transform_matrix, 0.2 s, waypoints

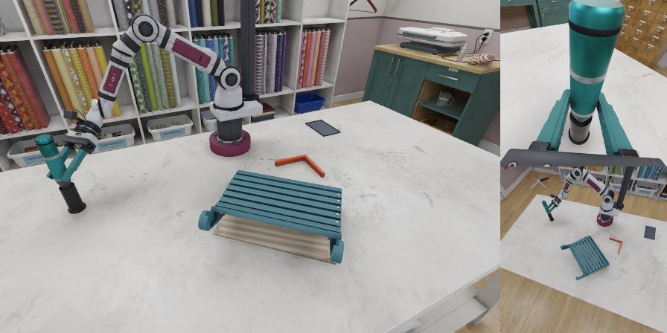R 165 -563 126, 68 -57 -46, -64 -76 -1, 38. Camera 926 -336 564, -75 35 -56, 42 91 0
matrix: 0.346 -0.645 0.681 0.165 -0.301 -0.764 -0.570 -0.563 0.888 -0.008 -0.459 0.126; gripper: 0.038

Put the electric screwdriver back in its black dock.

matrix: 0.345 -0.644 0.682 0.165 -0.301 -0.765 -0.570 -0.563 0.889 -0.009 -0.458 0.124; gripper: 0.000
